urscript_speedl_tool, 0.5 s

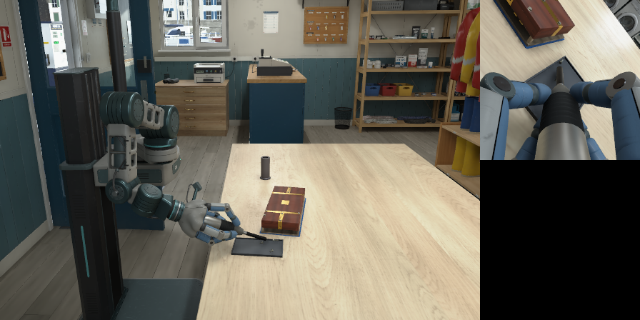R -31 559 1097, 89 44 14, 15 1 -99, 23, tips 0 -26 155, 28 0 156, 0 16 156, -15 0 156. Base. Camera 1374, 0 30 95, 100 1 0

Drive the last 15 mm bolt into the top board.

speedl(in_tool([0.000, -0.026, 0.033, -0.16, 0.01, 0.08]), a=5)
rq_move(242)
set_thumb([0.000, 0.000, 0.000])
set_index([0.000, 0.000, 0.000])
set_middle([0.000, 0.000, 0.000])
set_ring([0.000, 0.000, 0.000])
set_base([0.000, 0.000, 0.000])
